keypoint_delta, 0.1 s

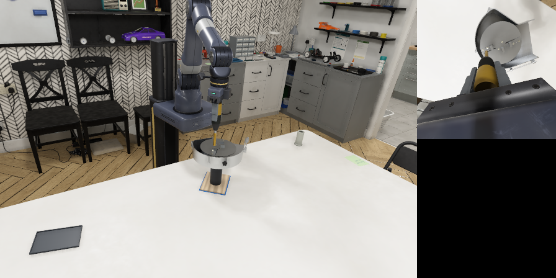R 53 419 998, -1 100 0, 34 0 94, 36. Base. Camera 776, 2 46 89, 100 -5 0

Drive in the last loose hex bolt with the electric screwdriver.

R502506504514501534490500466 B500500500
